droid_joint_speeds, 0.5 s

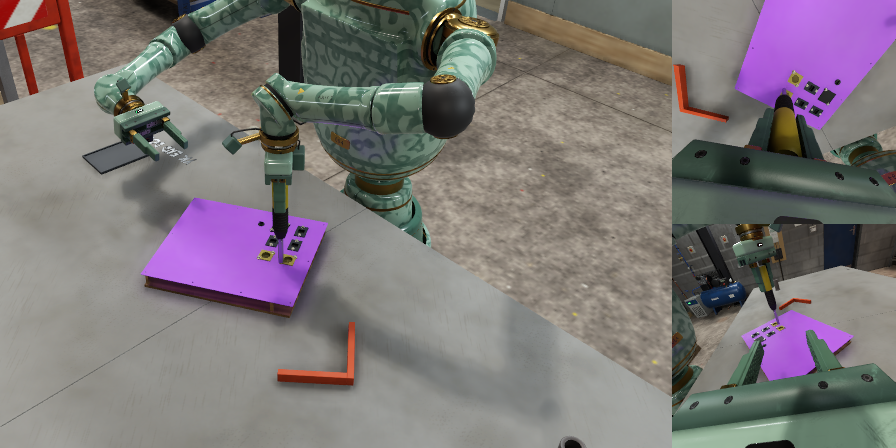R joints 44 49 -45 85 -65 78 -111, 493 -169 176, 0 98 -20, 100 0 0, 60. L joints 109 34 -106 110 122 -93 58, 451 132 187, 0 1 -100, -69 -72 -1, 30. Torso joints 298. Base. Camera 1139 922 972, -57 -53 -63, -71 71 4

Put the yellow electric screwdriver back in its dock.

[0.00, 0.00, 0.00, 0.01, 0.00, 0.00, 0.00, 0.46, 0.04, 0.00, 0.01, 0.01, 0.05, -0.02, 0.01, 0.82, 0.000, 0.000, 0.000, 0.000]
